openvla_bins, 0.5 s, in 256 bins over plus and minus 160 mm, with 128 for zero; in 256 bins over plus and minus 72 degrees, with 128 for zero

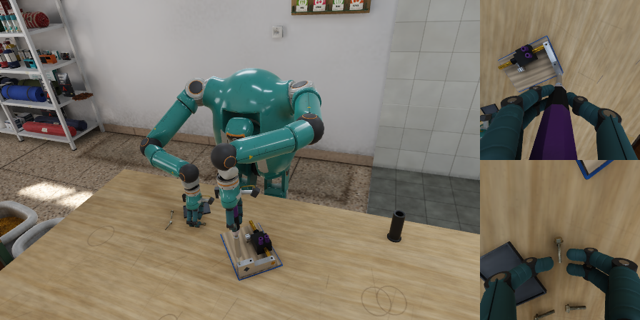R -170 252 1307, 8 86 50, -23 50 -84, 17, tips 0 -17 130, 12 17 131, -12 16 131. L -15 189 955, 11 84 53, -14 54 -83, 16, tips 0 16 145, 12 -16 147, -12 -19 146. Base. Camera 906, -9 -84 -53

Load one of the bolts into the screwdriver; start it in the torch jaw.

128 128 128 128 128 128 35 128 128 128 128 128 128 128 128 128 129 130 129 128 128 128 4 128 128 128 128 128 128 128 128 128 128 128 128
